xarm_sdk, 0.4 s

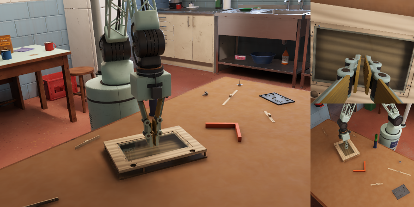R 19 -663 58, -2 0 -100, 100 7 -2, 7. Base. Camera -254 -1656 574, 26 90 -35, 95 -30 -5
arm.set_servo_cartesian([18.6, -663.0, 57.8, -179.0, -0.2, 94.0])
arm.set_gripper_position(34)
base.move(0.0, 0.0, 0.0)

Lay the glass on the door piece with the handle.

arm.set_servo_cartesian([18.7, -662.9, 54.7, -180.4, -0.2, 94.0])
arm.set_gripper_position(2)
base.move(0.1, 0.1, 0.0)
